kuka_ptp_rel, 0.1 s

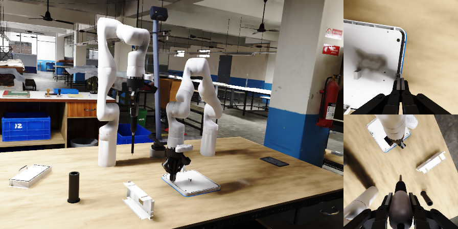R joints 8 -4 3 104 -1 80 54, 341 -299 344, 0 1 -100, 86 -50 -1, 34. L joints 56 51 7 76 -7 53 -58, 418 -123 53, 0 1 -100, 19 -98 -1, 0. Camera 1456 -725 551, -86 47 -18, 47 88 8

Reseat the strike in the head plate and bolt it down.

R: GRIP(0.0)
L: PTP_REL {A1 0.04, A2 0.40, A3 -0.52, A4 -0.92, A5 0.52, A6 0.44, A7 1.52}
